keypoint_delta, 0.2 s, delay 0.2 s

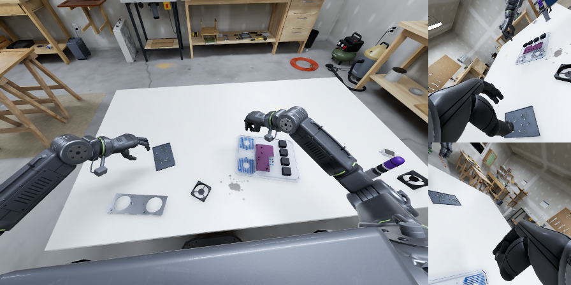R 142 493 428, -16 97 17, -66 -24 71, 0, tips 18 37 68, 14 40 105, 5 37 62, -8 34 55, -19 32 50. L -277 489 306, 9 98 16, -69 17 -70, 44, tips 13 -11 105, 20 -68 106, 5 -68 105, -8 -34 54, -18 -33 49. Base. Head -6 54. Camera 1449, 0 81 59, 100 0 0

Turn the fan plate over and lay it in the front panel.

R556455505503499510509498514t500500500i500500501m500500500r500500500 L528535444479499498514507467t500500500i500501500m500501500r500500500l500500500 B500500500 E500500
